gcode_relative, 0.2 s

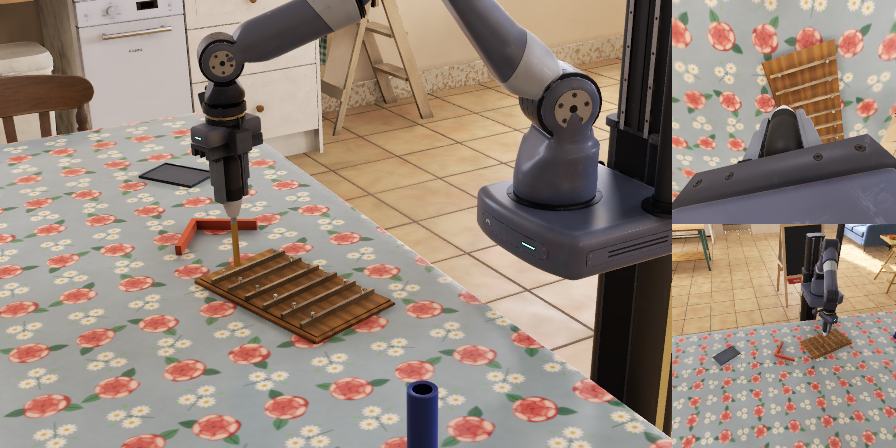R 602 -152 185, 0 0 -100, -95 -31 0, 36. Base. Camera 1099 1287 773, -39 -83 -40, -90 44 -3

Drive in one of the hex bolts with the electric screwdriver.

G91 G1 X-0.9 Y-1.1 Z-8.4 A0.0 B0.0 C0.0 S0.0
